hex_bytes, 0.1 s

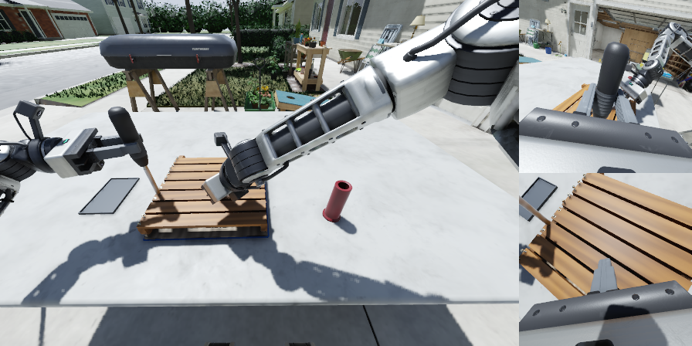R -109 335 330, -46 77 44, 69 0 73, 0. L -272 195 337, 94 2 35, 35 0 -94, 34. Base. Head 0 40. Camera 404, 0 64 77, 100 0 0

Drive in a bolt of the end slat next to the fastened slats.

800800800800800800FF383B83D7E8800800800C8F800800800800800
